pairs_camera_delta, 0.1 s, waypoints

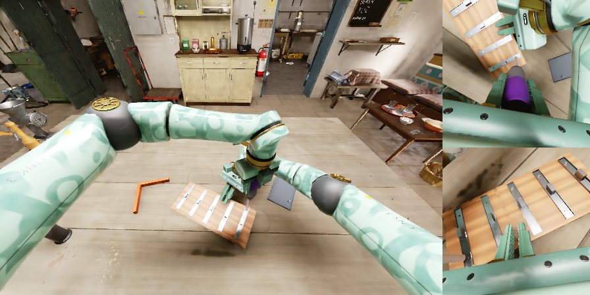R 12 209 593, -47 88 8, -76 -45 48, 9. L 95 120 453, 1 74 68, 91 -28 30, 33. Base. Camera 1340, 0 -73 -68

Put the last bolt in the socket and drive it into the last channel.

R: position x=+0 y=+4 z=+4 rotation rx=+0.3 ry=+0.3 rz=+0.1 grip=+1 | L: position x=+0 y=-13 z=-11 rotation rx=+0.1 ry=-0.7 rz=-0.6 grip=-10 | base forward=+0 left=+0 turn_left=+0.0
